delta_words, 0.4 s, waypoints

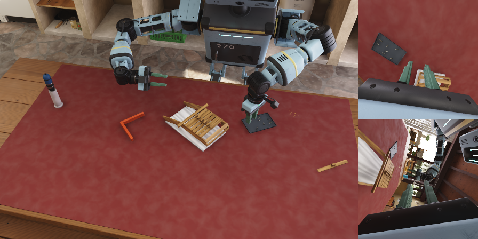R -101 1000 1162, 98 0 -21, 11 -86 49, 30. L 284 1066 973, 0 100 2, -73 1 -68, 30. Base. Camera 1241, -2 74 67, 100 3 0

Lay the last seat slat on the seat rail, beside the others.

R right 0 tipaway 0 L right 140 down 28 near 54 cw 9 B500500500
